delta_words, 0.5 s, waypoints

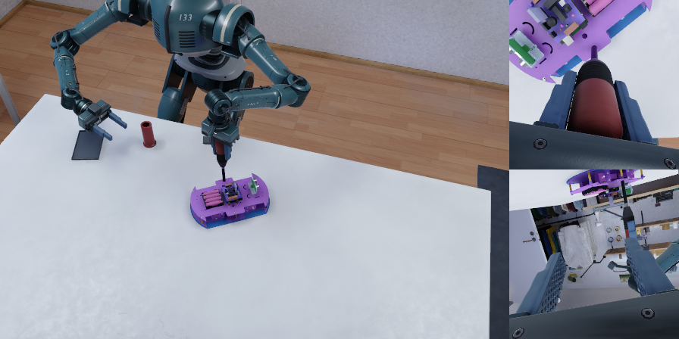R -464 1240 1294, 81 21 -54, 56 0 83, 60. L -101 1210 1161, 2 100 -1, -83 2 56, 35. Base. Camera 1378, 0 74 67, 100 0 0

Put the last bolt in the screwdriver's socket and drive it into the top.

R near 1 tipaway 0 L right 1 down 4 tipaway 0 close 35 B500500500
